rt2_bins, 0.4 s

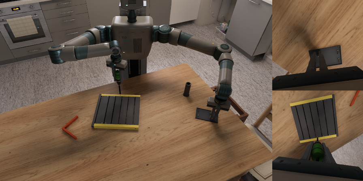R 420 -81 194, 0 0 -100, -34 -94 0, 37. L 598 556 26, 0 0 -100, -29 -96 0, 10. Base. Camera 1431 92 1114, -70 -4 -71, -4 100 -2

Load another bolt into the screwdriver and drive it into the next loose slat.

0 129 129 125 128 128 128 202 128 128 128 128 128 128 235 128 128 128
